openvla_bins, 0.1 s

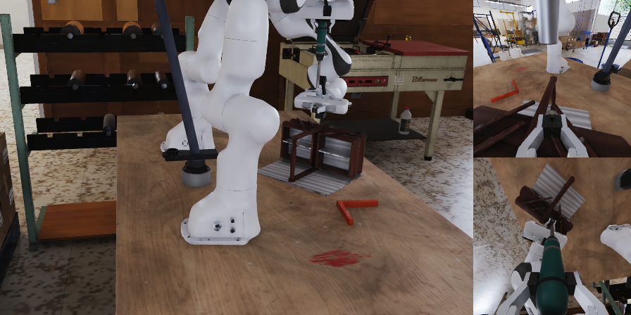R 295 -443 1711, -2 94 34, -100 -4 3, 30. L 289 -174 1816, -46 42 -78, -89 -18 43, 2. Camera 674, 3 -94 -34

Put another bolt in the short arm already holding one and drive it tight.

128 134 130 128 128 128 1 128 128 128 128 128 128 0
